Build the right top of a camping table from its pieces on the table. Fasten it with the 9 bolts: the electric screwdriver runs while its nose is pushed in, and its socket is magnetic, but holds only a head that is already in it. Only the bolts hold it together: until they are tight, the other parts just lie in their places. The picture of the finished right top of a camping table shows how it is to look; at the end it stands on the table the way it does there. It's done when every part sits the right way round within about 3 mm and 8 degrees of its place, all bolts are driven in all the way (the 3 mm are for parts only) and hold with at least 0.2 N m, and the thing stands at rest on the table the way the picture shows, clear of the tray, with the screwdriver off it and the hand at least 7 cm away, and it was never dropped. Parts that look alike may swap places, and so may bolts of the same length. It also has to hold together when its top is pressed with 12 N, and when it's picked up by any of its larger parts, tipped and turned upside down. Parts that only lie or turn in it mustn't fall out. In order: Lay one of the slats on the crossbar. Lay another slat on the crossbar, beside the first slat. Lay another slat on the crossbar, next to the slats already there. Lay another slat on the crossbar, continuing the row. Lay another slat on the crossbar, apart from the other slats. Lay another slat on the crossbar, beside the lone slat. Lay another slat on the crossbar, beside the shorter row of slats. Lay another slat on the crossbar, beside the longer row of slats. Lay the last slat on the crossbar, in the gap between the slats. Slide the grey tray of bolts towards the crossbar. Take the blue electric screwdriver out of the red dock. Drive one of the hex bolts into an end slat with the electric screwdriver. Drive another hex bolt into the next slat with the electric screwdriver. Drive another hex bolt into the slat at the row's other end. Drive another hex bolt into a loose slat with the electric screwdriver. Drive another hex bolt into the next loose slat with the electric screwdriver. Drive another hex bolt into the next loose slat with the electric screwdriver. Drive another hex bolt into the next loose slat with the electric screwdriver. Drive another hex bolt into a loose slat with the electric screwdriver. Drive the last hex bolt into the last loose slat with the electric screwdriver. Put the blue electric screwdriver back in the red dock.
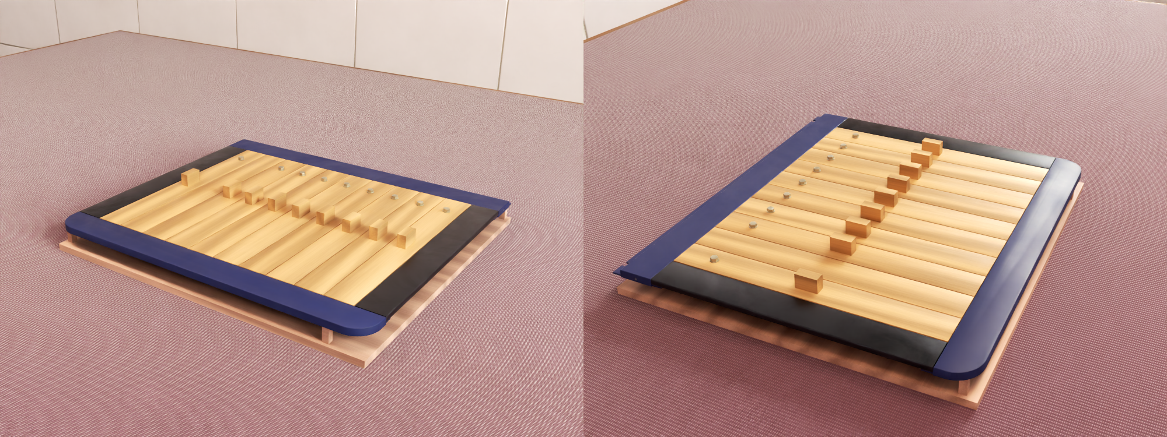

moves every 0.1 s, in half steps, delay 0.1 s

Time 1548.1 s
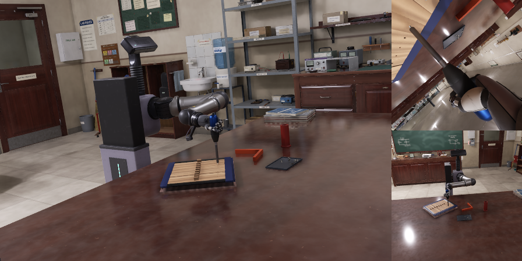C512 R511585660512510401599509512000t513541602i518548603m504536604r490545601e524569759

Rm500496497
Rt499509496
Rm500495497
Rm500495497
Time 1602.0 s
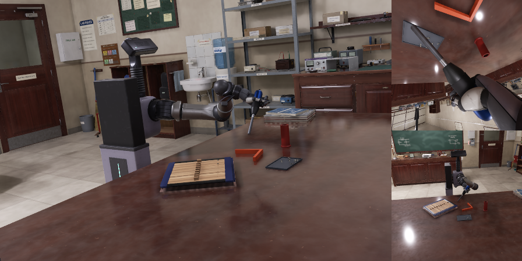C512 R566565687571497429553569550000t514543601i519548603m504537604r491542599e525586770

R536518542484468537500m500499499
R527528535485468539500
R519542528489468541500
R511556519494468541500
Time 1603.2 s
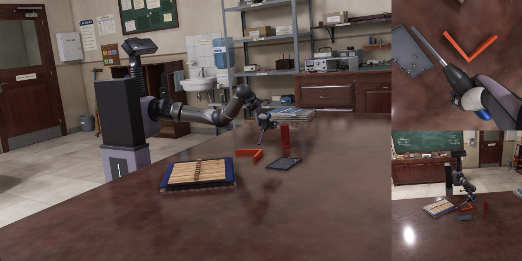C512 R578596699587542474472585546000t513543601i519548603m503537604r491542599e523592762

R554580545485458513500
R554570545484460509500
R541560534487470505500m501498499
R522552522492482502500
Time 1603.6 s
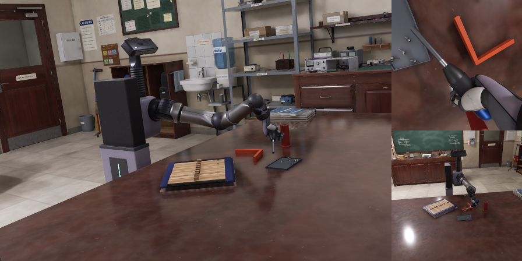C512 R587610706587549492455584531000t513543601i519548603m503537604r491542599e522596762

R508536509
R500520504m500497498
hold
R497498502498500501500
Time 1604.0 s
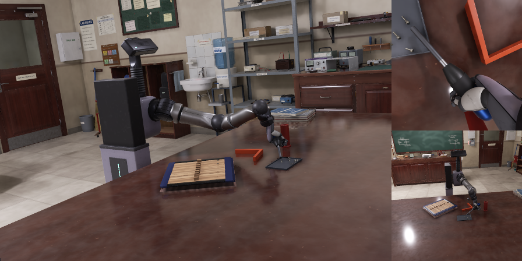C512 R590617709587550497452585524000t514543601i519548603m504537604r491542599e521598763

R497496502m500498499
Rm500499500
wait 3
Rm501498499
hold
hold
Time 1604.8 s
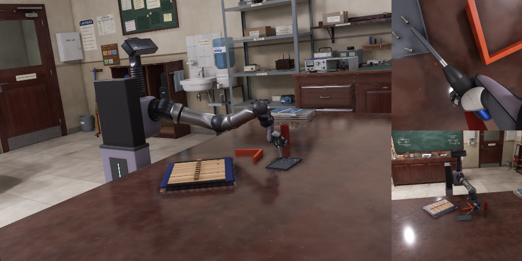C512 R590618709587550497452585524000t513543601i519548603m504537604r491542599e521599764

Rm500497498
Rm500496498
Rm500497498
Rm500498499
Rm501499500
hold
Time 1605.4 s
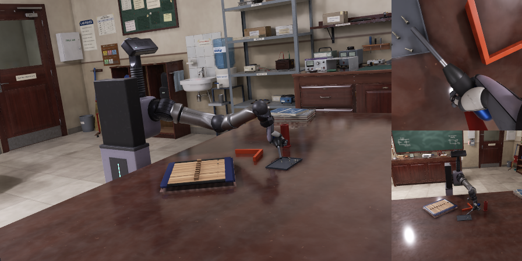C512 R590618709587550497452585524000t513543601i518548603m503536603r491542599e521599764

Rt503506497m501498499r499503502
Rm500496497
Rt502506498m500495497
Rm500497498
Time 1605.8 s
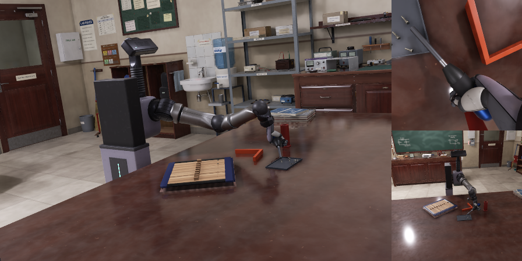C512 R590618709587550497452585524000t513543601i518548603m504536603r490544601e521599764

Rm501499500
hold
hold
Rt503507497m500497498
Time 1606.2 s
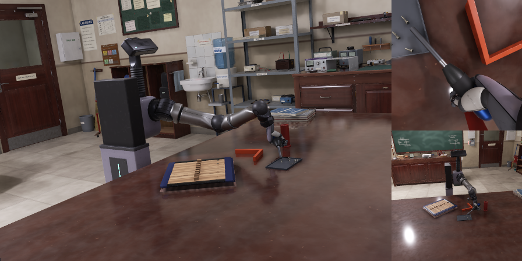C512 R590618709587550497452585524000t513542602i518548603m504536603r490545601e521599764

Rm500496497
Rm500496498
Rm500499500
hold
hold
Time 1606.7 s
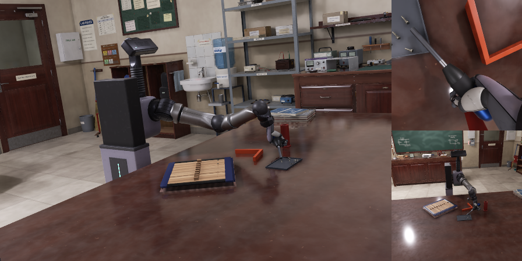C512 R590618709587550497452585524000t513542601i518548603m503536603r489544601e521599764

Rt503506498r500499500
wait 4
Rm501498499
hold
hold
Rm500497498
Rm500496497
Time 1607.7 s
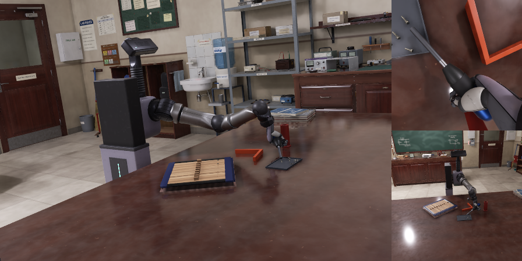C512 R590618709587550497452585524000t513542601i518548603m504536603r489544601e521599764

Rm500497498
hold
Rt502507497m500497498
Rm501500500
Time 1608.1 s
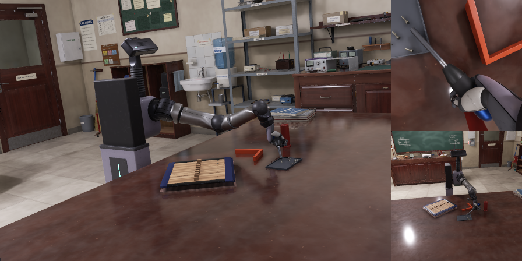C512 R590618709587550497452585524000t513542601i518548603m503535602r489544601e521599764

hold
Rm500499500
Rm500497499
hold
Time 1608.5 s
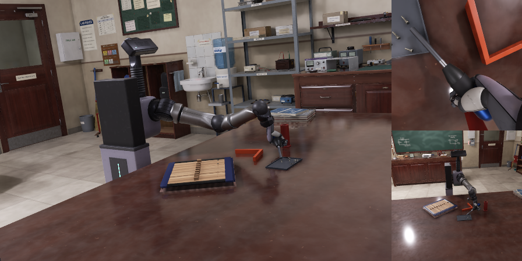C512 R590618709587550497452585524000t513542601i518548603m504535603r489544601e521599764

Rm500499500
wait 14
Rm501499499
hold
Rm501498499
Rm500497498
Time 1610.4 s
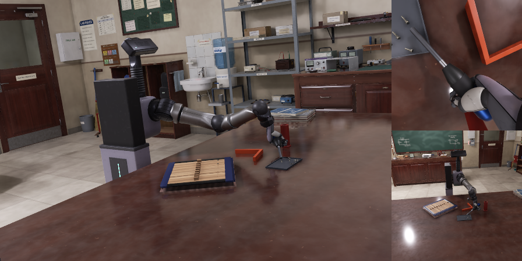C512 R590618709587550497452585524000t513542601i518548603m504535603r489544601e521599764

Rm500496498
hold
hold
Rm500499499
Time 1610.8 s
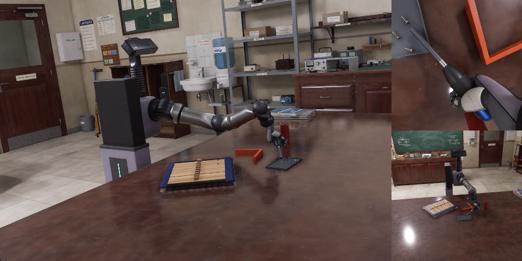C512 R590618709587550497452585524000t513542601i518548603m504534602r489544601e521599764

hold
Rm501500500
Rm500500501
Rm500499500
Rm500497498
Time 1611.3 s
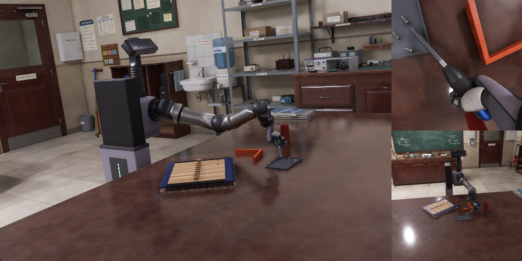C512 R590618709587550497452585524000t514542601i518548603m504535603r489544601e521599764

Rm500498499
Rm500499500
Rm500500501
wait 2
Rm501499499
hold
Rm501498499
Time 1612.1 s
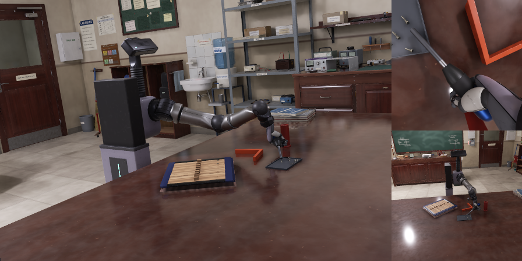C512 R590618709587550497452585524000t513542601i518548603m504535603r489544601e521599764

Rm500497498
Rm500496498
Rm500496497
Rm500497498
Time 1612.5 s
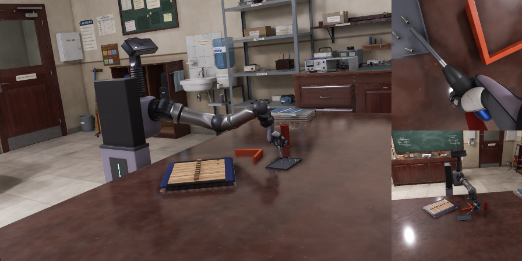C512 R590618709587550497452585524000t514542601i518548603m504535602r489544601e521599764

Rm500500501
Rm500502501
Rm500501501
Rm500499499
hold
Rm500499500
Rm500500501
hold
